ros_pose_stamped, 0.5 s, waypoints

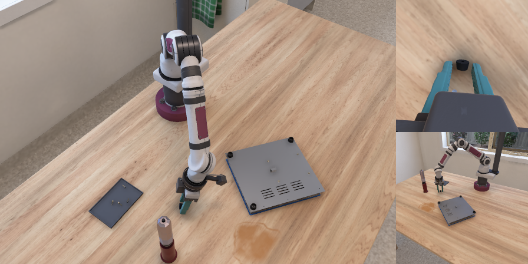R 299 -324 18, -17 -14 -98, -66 75 1, 29. Camera 638 -694 986, -39 50 -77, 78 62 1
pose: {position: {x: 0.2995, y: -0.3242, z: 0.0180}, orientation: {x: 0.349, y: -0.931, z: 0.035, w: 0.105}}
gripper: {position: 0.0292}

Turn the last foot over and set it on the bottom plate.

pose: {position: {x: 0.3017, y: -0.3223, z: 0.0147}, orientation: {x: 0.343, y: -0.914, z: 0.075, w: 0.203}}
gripper: {position: 0.0002}
